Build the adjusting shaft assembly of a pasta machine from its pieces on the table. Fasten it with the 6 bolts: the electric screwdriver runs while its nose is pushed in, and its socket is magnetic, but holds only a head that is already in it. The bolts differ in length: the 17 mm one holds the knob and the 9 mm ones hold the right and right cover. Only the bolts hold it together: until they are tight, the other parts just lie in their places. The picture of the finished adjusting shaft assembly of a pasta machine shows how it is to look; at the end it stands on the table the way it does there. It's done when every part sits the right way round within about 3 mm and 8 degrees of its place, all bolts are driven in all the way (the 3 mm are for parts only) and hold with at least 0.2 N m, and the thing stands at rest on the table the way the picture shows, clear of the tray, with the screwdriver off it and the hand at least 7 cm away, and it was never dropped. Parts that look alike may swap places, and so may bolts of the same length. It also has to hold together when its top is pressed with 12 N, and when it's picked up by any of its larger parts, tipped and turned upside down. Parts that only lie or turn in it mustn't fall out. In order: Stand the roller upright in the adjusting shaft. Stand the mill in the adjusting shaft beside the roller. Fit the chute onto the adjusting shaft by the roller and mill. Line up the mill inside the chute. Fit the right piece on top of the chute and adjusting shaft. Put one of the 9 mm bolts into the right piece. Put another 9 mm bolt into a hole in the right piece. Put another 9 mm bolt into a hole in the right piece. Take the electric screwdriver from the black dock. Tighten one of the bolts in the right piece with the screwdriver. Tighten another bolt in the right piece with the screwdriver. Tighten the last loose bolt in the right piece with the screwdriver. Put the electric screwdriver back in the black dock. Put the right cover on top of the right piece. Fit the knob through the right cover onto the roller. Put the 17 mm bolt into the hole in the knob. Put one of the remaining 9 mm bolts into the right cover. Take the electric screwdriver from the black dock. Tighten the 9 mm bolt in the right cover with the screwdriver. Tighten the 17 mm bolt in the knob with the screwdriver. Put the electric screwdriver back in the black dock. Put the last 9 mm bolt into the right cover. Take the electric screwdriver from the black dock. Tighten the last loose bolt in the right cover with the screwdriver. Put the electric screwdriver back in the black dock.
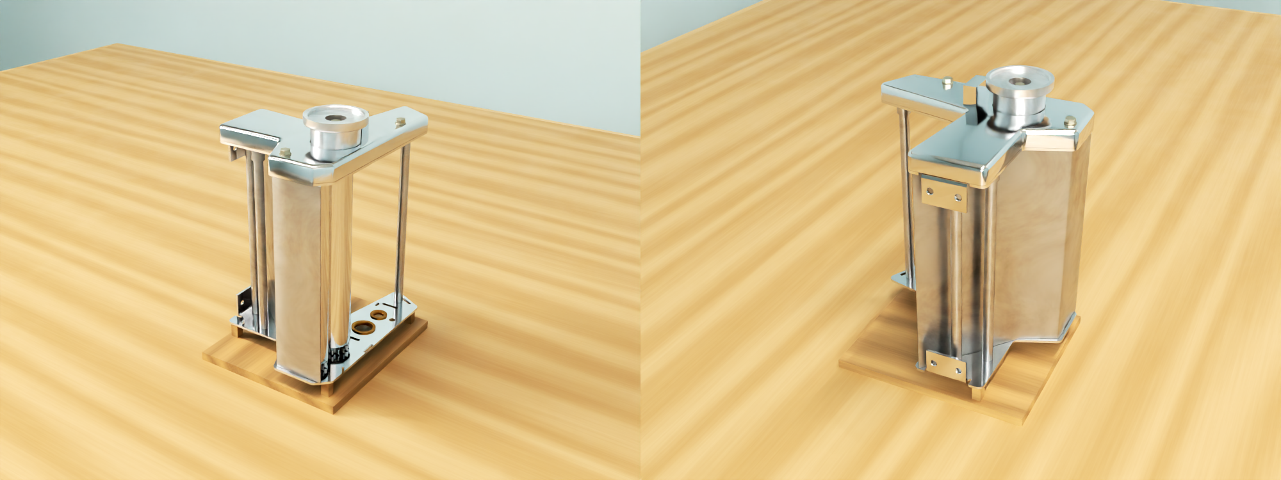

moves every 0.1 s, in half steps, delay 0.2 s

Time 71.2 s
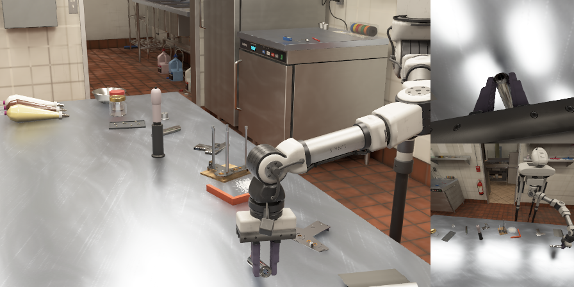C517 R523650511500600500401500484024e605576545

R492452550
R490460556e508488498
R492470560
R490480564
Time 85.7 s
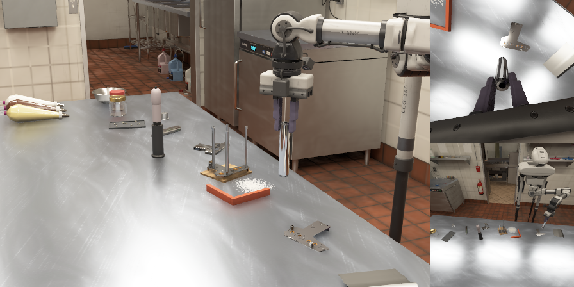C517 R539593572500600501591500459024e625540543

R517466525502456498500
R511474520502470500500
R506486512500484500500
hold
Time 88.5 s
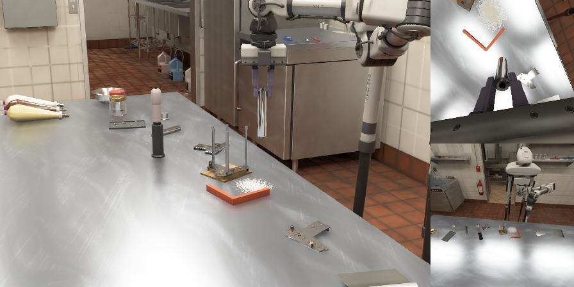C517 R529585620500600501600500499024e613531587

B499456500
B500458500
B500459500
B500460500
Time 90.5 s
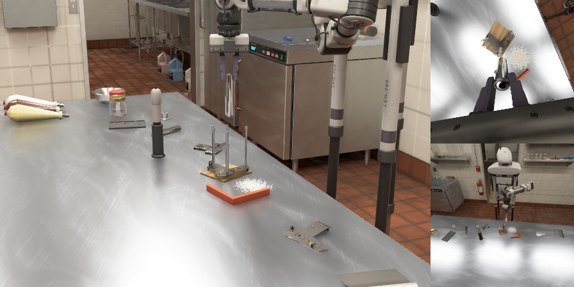C517 R509585673500600501600500500024e594531640

hold
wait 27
R500502502
R498506502
R498508502500502500500
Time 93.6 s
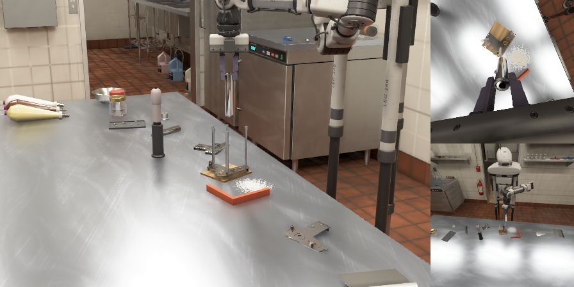C517 R509585673500600501600500500024e594531640

R498508504
R498508504
R498508502
R498508502
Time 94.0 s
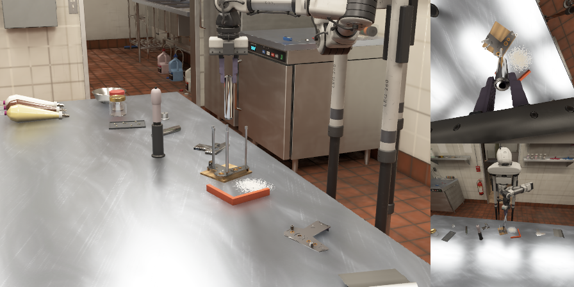C517 R509587674500600501600500499024e593531640

R498508504500502500500
R498508504
R498508502
R500508502
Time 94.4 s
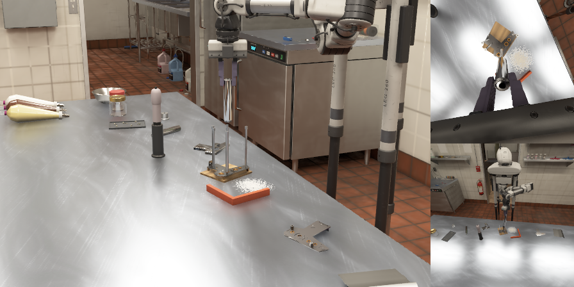C517 R508589674500600501600500498024e592532640

R500508502
R500508500
R500508500
R500508500
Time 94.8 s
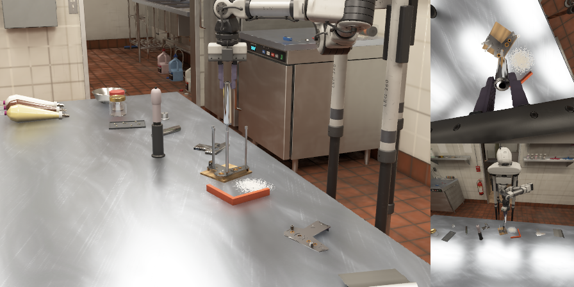C517 R508592675500600501600500498024e592533640

R500508500
R500508500
R500508502
R500508502
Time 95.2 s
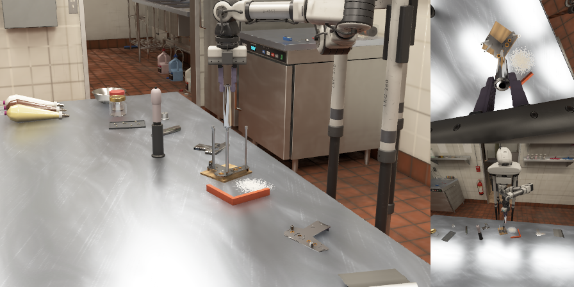C517 R508594674500600501600500498024e591534639

R500508500
R500508500
R500508502
R500508502
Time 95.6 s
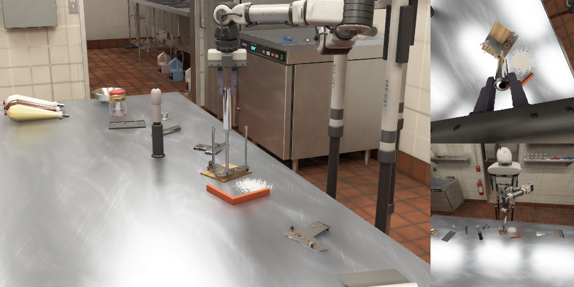C517 R508596675500600501600500498024e591535639

R500508502
R500508500
R500508500
hold
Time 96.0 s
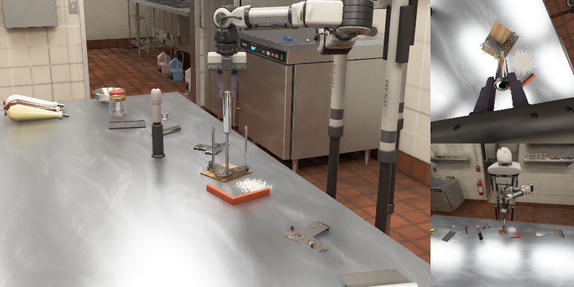C517 R508599675500600501600500498024e591536639

hold
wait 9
R500498500
R500510500
R502526498
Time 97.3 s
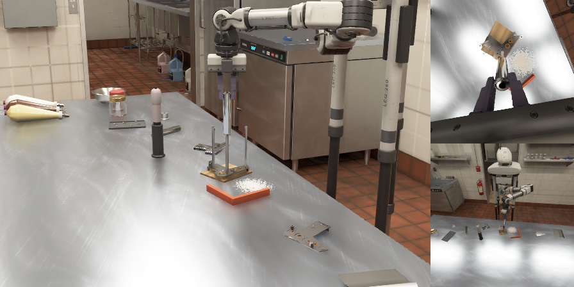C517 R508600675500600501600500498024e591536639

R502536500
R502538500
R502540500
R500542500
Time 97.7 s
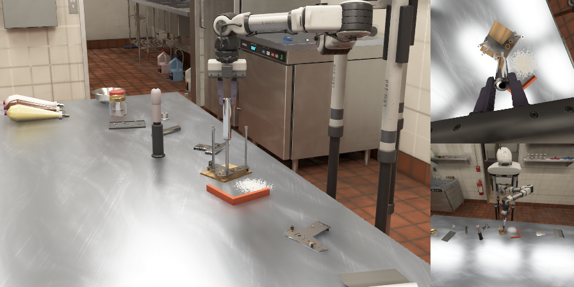C517 R508605675500600501600500498024e590539638

R500542500
R500540500
R502536498502500500500e498528494
R502530498
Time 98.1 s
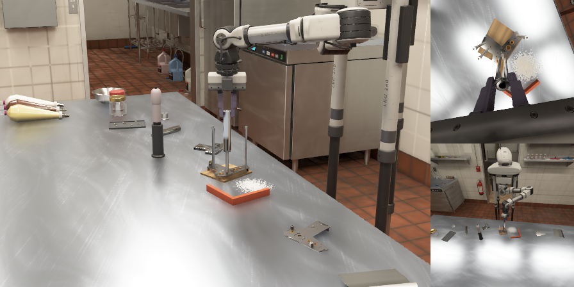C517 R508614675500600502600500498024e589543637

R502516500
R500504500
hold
hold
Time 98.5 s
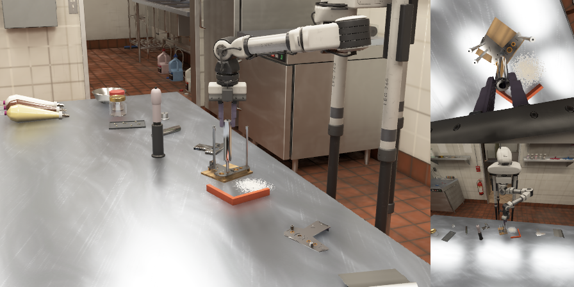C517 R508621675500600502600500498024e589547636

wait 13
R500502500500504500500
R502508500500506500500
R502510500
R500510500
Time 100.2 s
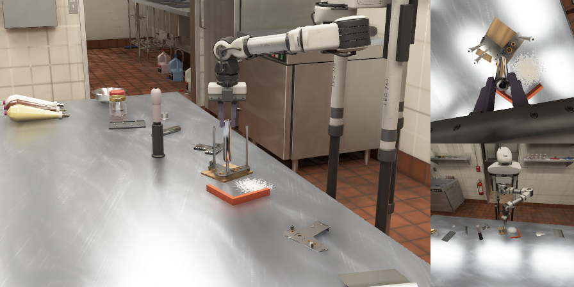C517 R508621674500600502600500497024e589547636

R500508500
R500508500
R500510500
R500510498
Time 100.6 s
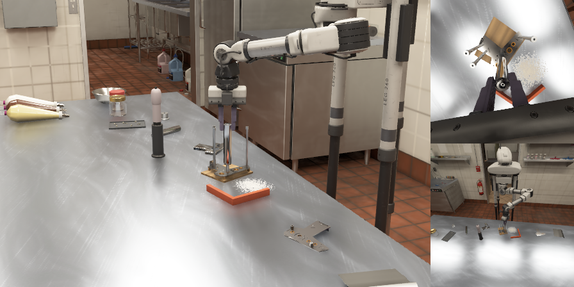C517 R508624675500600502600500495024e589549636

R500508498
R500508500
R500508500
R500498500
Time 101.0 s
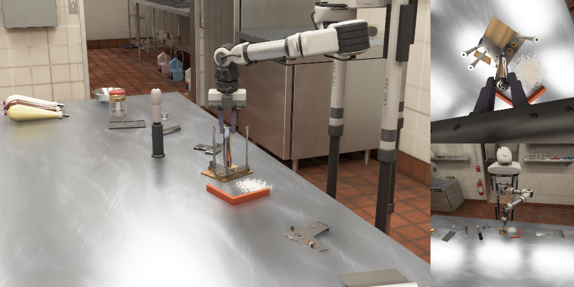C517 R508626675500600503600500495024e588550636

hold
hold
hold
hold
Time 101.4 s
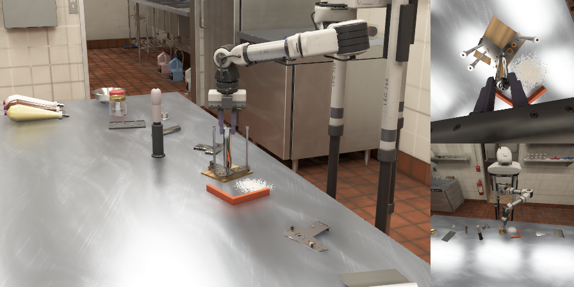C517 R508626675501600502600500495024e588550636

hold
hold
hold
hold
hold
hold
hold
R500500498
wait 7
R500500500500488500500
R500502498500466500500
hold
R500502496498514500500
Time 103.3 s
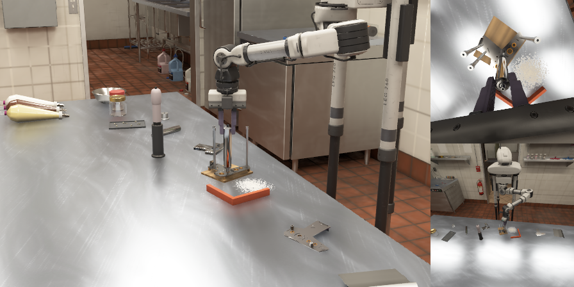C517 R508626675500600503600500499024e588550636

R500504498498544500500
R500504498500554500500
hold
R502502498500488500500
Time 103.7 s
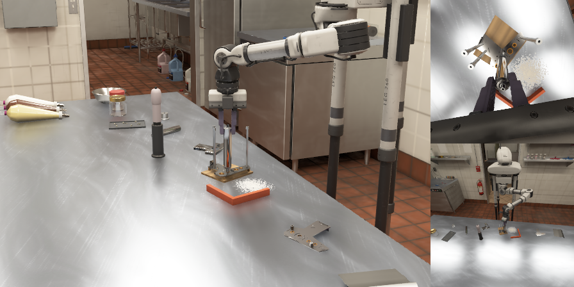C517 R508626675500600502600500494024e588550636

R502504500500456500500
R502504500500446500500
R500504500
R498500502500512500500
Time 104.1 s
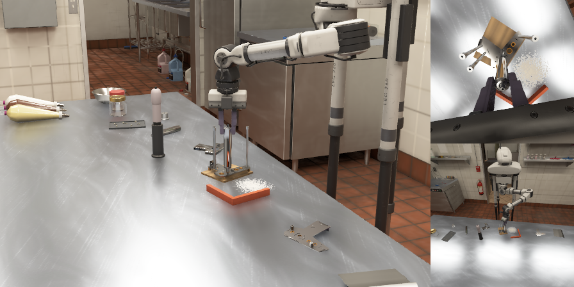C517 R508626675500600503600500496024e588550636

R498498500500544500500
R498500500500556500500
R498502500500532500500
R498504500500486500500
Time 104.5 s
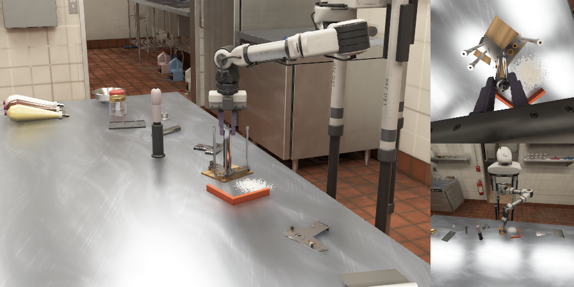C517 R508627674500600502600500495024e588550636

R500502498500454500500
R500500498500446500500
R500500500
R500502500500512500500
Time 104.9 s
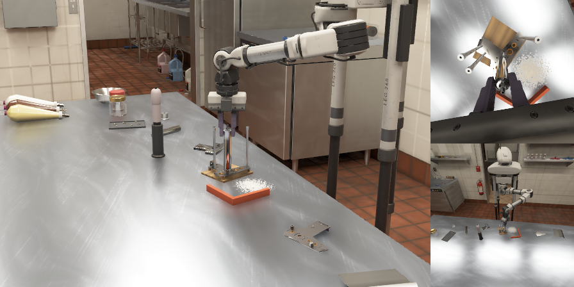C517 R508628674500600502600500496024e588550636

R500502502500532500500
R500500500500520500500
R502498500500506500500
hold
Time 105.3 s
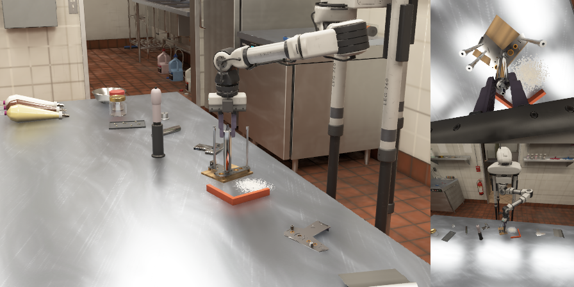C517 R508629674500600502600500498024e588550636

hold
Re490456508
hold
R500496500
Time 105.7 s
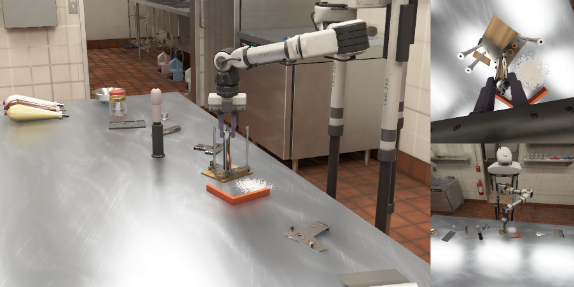C517 R508629674500600502600500495024e588550636

hold
hold
hold
hold
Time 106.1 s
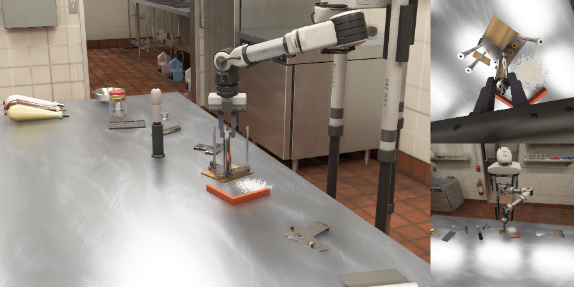C517 R508629674500600502600500495024e587545637

R500500500
R500506500
R500506500
hold
R500498500
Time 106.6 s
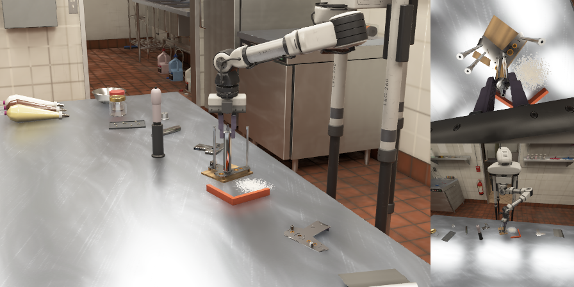C517 R508630674500600502600500495024e586545637

hold
hold
hold
hold
hold
hold
hold
hold
hold
R500500500
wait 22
Re498492502
hold
hold
R500502500500500500515
R500502500500500500512
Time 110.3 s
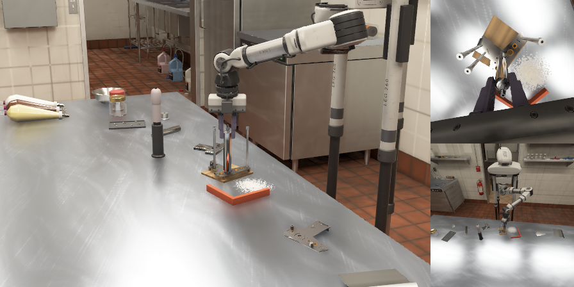C517 R508630674500600503600500495024e586544637

hold
hold
hold
hold
hold
